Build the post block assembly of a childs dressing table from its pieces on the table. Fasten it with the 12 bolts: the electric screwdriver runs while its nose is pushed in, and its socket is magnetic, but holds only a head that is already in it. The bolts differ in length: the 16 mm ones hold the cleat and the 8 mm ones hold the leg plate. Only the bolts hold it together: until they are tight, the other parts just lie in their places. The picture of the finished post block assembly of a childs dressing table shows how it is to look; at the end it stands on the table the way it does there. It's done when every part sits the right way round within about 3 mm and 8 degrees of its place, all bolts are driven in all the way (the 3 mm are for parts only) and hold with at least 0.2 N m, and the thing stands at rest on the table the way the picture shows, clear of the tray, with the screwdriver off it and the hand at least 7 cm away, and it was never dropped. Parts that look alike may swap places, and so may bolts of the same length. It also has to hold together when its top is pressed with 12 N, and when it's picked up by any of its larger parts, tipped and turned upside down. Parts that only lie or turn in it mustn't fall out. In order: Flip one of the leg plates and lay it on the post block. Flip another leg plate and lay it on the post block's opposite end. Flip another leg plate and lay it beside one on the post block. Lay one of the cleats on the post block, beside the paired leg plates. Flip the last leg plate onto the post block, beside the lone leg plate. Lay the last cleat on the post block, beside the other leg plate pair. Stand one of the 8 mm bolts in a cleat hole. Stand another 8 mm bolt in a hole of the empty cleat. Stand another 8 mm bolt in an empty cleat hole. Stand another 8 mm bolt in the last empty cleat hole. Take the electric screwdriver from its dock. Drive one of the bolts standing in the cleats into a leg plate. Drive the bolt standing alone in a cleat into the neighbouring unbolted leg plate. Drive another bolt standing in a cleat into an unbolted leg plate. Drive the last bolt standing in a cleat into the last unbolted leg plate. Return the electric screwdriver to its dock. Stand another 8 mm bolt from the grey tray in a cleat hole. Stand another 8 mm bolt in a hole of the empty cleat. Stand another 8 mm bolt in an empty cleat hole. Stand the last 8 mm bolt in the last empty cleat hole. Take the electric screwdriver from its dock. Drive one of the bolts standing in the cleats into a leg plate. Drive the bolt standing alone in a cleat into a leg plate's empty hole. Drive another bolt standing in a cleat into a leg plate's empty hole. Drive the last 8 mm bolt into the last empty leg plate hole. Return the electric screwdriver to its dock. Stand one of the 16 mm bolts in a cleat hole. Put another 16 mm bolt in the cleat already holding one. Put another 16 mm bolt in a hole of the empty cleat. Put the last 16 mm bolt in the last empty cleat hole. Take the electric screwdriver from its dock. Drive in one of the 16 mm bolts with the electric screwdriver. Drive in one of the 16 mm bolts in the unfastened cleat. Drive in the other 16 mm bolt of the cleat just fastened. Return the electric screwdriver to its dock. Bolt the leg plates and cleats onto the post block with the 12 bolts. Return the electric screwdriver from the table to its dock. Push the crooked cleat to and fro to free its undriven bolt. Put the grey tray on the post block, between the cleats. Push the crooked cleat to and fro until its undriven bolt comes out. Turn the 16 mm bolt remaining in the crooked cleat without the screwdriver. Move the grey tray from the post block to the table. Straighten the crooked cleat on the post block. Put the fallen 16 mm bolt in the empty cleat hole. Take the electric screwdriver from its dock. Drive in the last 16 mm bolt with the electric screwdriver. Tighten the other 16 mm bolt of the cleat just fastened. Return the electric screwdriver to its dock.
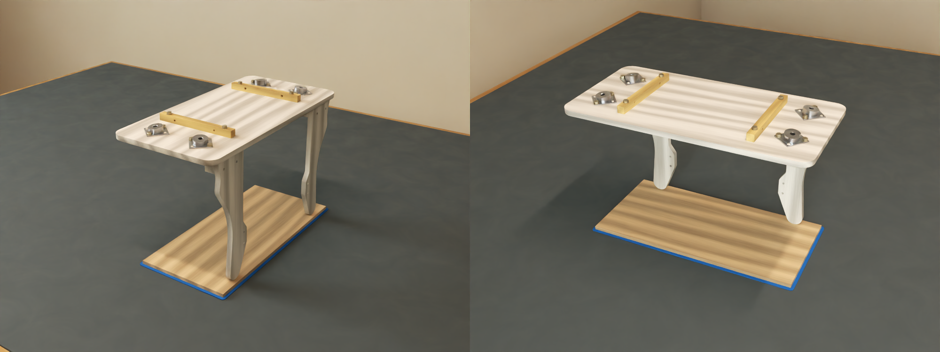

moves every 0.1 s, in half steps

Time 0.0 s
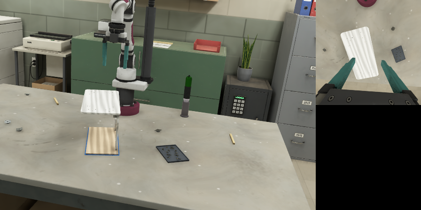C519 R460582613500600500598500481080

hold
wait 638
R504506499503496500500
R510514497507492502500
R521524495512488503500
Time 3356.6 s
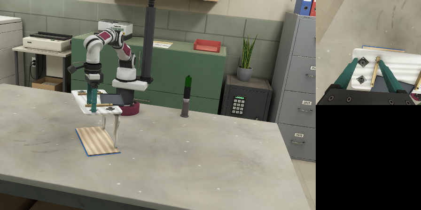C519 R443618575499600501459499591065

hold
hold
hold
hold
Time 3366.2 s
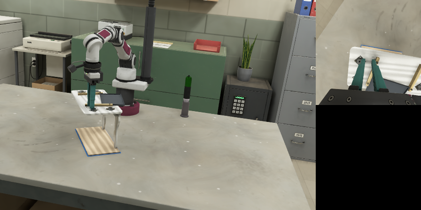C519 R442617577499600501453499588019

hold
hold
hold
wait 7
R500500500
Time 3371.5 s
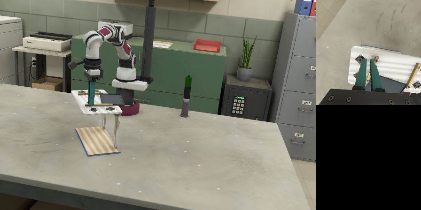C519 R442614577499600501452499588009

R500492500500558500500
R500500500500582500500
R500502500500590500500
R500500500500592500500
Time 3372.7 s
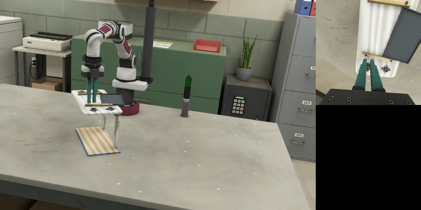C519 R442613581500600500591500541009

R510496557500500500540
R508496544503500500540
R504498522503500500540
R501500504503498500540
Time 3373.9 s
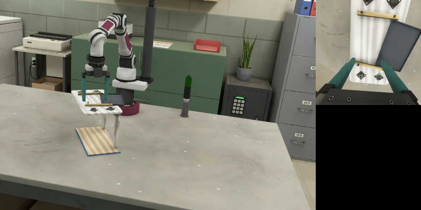C519 R444614589500600500591500541080

R500516500
R500512500
R500510500
hold
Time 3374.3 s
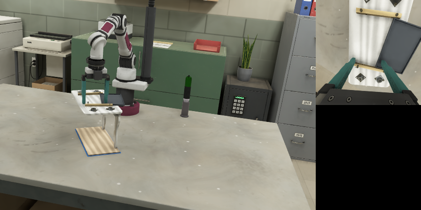C519 R444617590500600500591500541080

hold
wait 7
R497502500
hold
R500502500
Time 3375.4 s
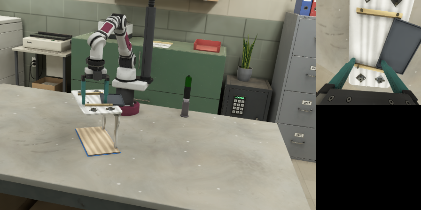C519 R444617590500600500591500541080

hold
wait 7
R497500500
R493500498
R494498495
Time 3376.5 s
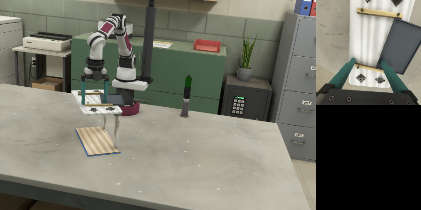C519 R443617589500600500591500541080

R497498492
R501500492
R503500490
R504498492
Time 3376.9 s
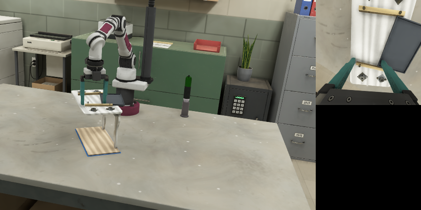C519 R443617588500600501591500541080

R502500496
hold
R500500500500500500480
R500500500
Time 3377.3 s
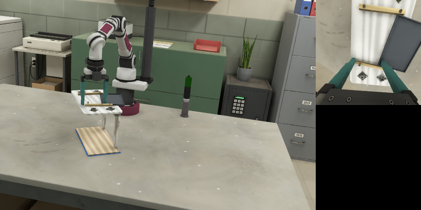C519 R443617587500600500591500541080

hold
hold
hold
hold
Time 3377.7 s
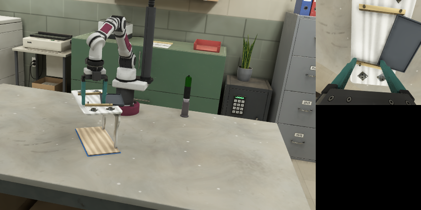C519 R443617587500600500591500541072

hold
hold
hold
hold
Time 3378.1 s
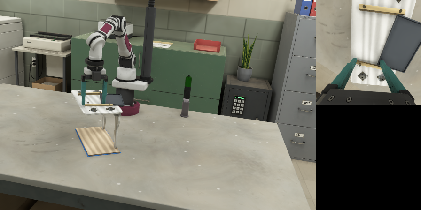C519 R443617587500600500591500540072

hold
hold
hold
hold
hold
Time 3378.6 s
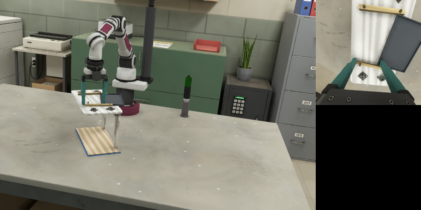C519 R443617587500600500591500540072

hold
hold
hold
hold
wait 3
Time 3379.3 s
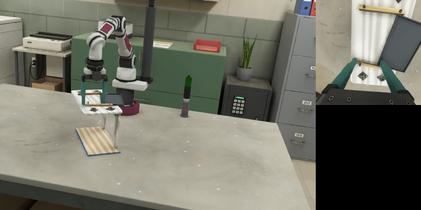C519 R443617587500600501592500540072

hold
hold
hold
hold
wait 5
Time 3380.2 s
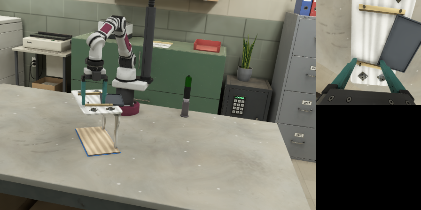C519 R443617587499600501592500540072

hold
hold
hold
hold
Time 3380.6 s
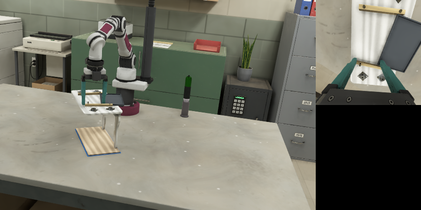C519 R443617587499600501592500540072

hold
hold
hold
hold
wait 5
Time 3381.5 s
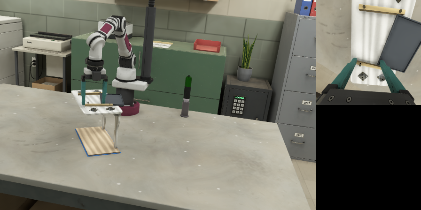C519 R443617587499600501592500540072

hold
hold
hold
hold
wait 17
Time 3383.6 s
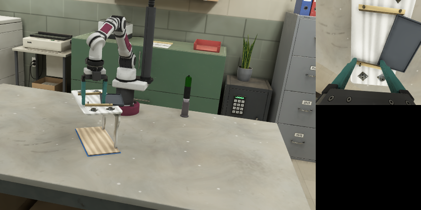C519 R443617587499600501592500540072

hold
hold
hold
R502500499499498498514
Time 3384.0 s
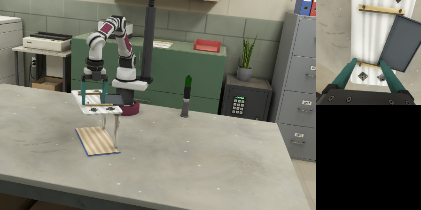C519 R443617587499600501592500540072

hold
hold
hold
R500496500
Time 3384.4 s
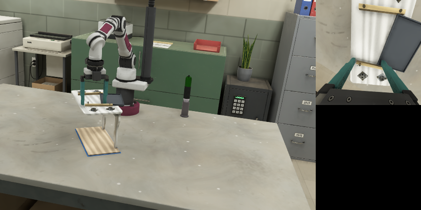C519 R443617587500600500591500541080

R501490502
R501482502
R500480500
R499482498501480502500
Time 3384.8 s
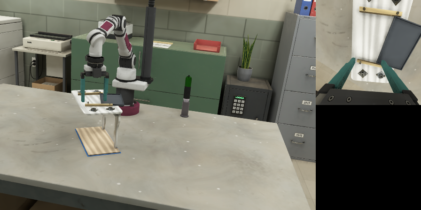C519 R443613587500600500591500542080

R498492501501438502500
R500498500500406500500
R500500500502394499500
R500500500500392500500
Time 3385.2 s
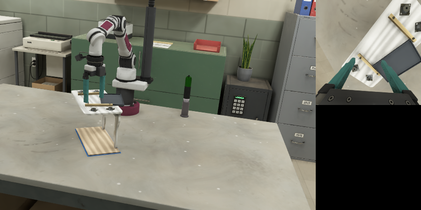C519 R443613587500600501554499584080

R498502501500392500500
R500500500500390500500
R500500500500390500500
R500500490500412500500
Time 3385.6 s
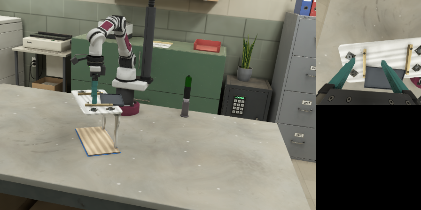C519 R443613587499600501470499595080

R499498468500452500500
R499498451
R497498445
R495500454
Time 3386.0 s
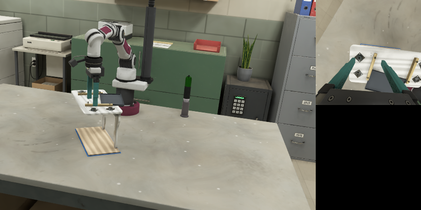C519 R443612577499600502458498591080

hold
R498506491
R500512497
R502520499
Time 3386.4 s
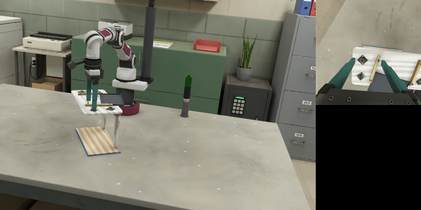C519 R443614575499600501458498591080

R500520500
R500516500
R500510500
R500506500
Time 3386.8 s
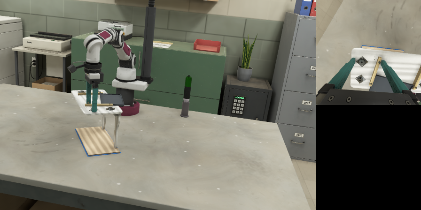C519 R443617576499600501458498591080

hold
R500502500
hold
R500500500
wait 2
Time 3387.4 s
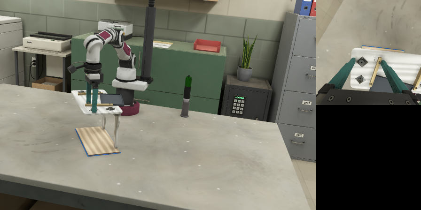C519 R443618575499600501458499591080

hold
hold
hold
R500500500500500500492
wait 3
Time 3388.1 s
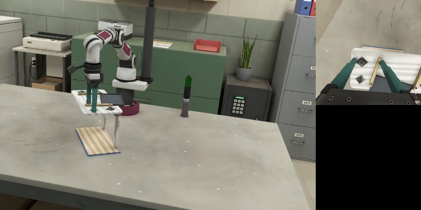C519 R443618576499600501459499591074

R500500497500500500481
hold
R499500498
R499500498
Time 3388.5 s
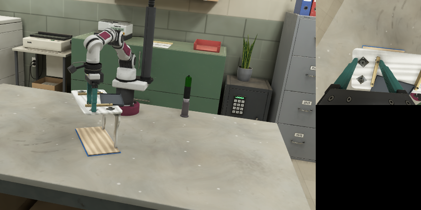C519 R443617575499600501459499591065

hold
R500500497
hold
hold
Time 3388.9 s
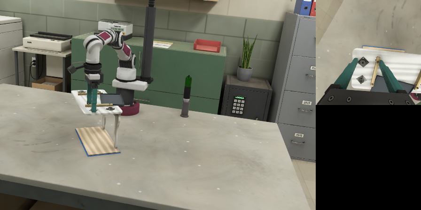C519 R443618575500600501459499591065

hold
hold
hold
hold
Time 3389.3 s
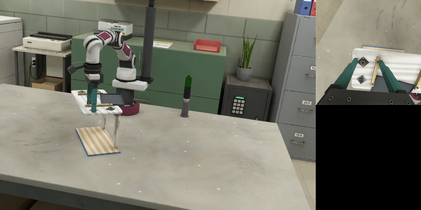C519 R443618575500600501459499591065

hold
hold
hold
hold
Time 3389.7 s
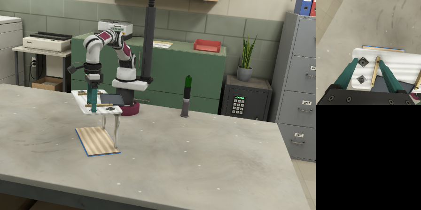C519 R443618575500600501459499591065

R500500497498498501500
R500500497498498501514
R500500497498498501511
hold
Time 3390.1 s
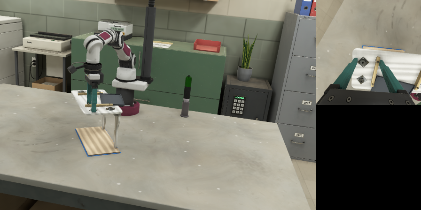C519 R443618574499600501459499591074

hold
R500494500
R502486499
R502480499
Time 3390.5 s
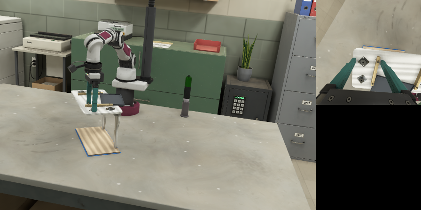C519 R443616574499600501459499591076

R500478500
R498480504500496500500
R496488511502490499500
R492496513502488499500
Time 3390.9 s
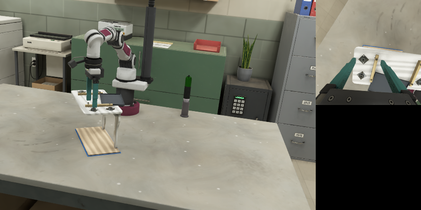C519 R443612575499600501455499590076

R496500508500492500500
hold
hold
R498500501500500500460
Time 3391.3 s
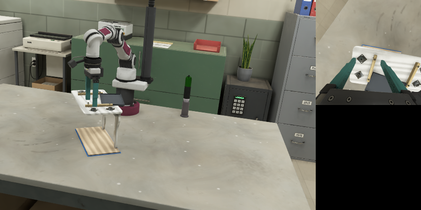C519 R443612576499600501452499588076

R498500501500500500460
R500500500500500500460
hold
R500500500500500500460
